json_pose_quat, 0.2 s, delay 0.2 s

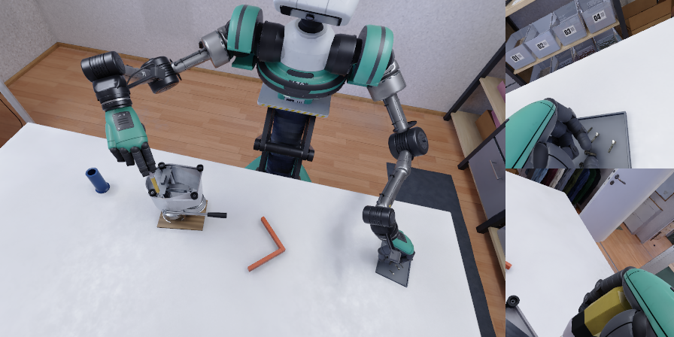R 590 -309 332, 12 7 -99, 77 62 14, 26, tips 15 23 124, 24 65 125, 6 64 125, -10 43 56, -22 42 51. L 553 389 31, 19 3 -98, 17 -98 0, 1, tips 18 -35 106, 18 -59 108, 7 -43 74, -10 -40 66, -21 -39 60. Base. Camera 925 -6 851, -60 -9 -80, -22 97 5
{"right": {"position": [0.590, -0.309, 0.332], "rotation": [0.037, 0.433, 0.899, 0.058], "gripper": 0.026, "thumb": [0.015, 0.023, 0.124], "index": [0.024, 0.065, 0.125], "middle": [0.006, 0.064, 0.125], "ring": [-0.010, 0.043, 0.056], "little": [-0.022, 0.042, 0.051]}, "left": {"position": [0.553, 0.389, 0.031], "rotation": [0.006, -0.991, -0.087, -0.097], "gripper": 0.001, "thumb": [0.018, -0.035, 0.106], "index": [0.018, -0.059, 0.108], "middle": [0.007, -0.043, 0.074], "ring": [-0.010, -0.040, 0.066], "little": [-0.021, -0.039, 0.060]}, "base": [0.000, 0.000, 0.000]}

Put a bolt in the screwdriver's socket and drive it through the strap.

{"right": {"position": [0.589, -0.310, 0.326], "rotation": [0.037, 0.433, 0.899, 0.059], "gripper": 0.011, "thumb": [0.017, 0.051, 0.115], "index": [0.021, 0.050, 0.120], "middle": [0.006, 0.053, 0.120], "ring": [-0.010, 0.044, 0.055], "little": [-0.021, 0.042, 0.050]}, "left": {"thumb": [0.017, -0.035, 0.106], "middle": [0.007, -0.043, 0.075], "ring": [-0.010, -0.040, 0.065]}}
